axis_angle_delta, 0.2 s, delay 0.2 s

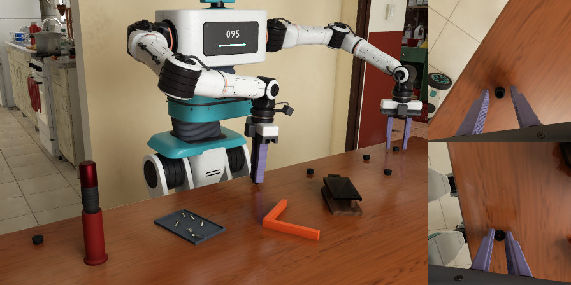R 302 -23 25, -2 -6 -100, 95 -30 0, 22. L 341 603 20, 0 1 -100, 76 65 1, 44. Base. Camera 1196 -792 480, -79 54 -29, 57 82 0

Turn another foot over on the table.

right position: -0.9 -0.4 -0.2; rotation: -0.95 0.31 0.00 30.1; gripper: 1.7
left position: 0.0 0.0 0.0; rotation: -0.98 -0.18 -0.07 0.1
base: 0.0 0.0 0.0
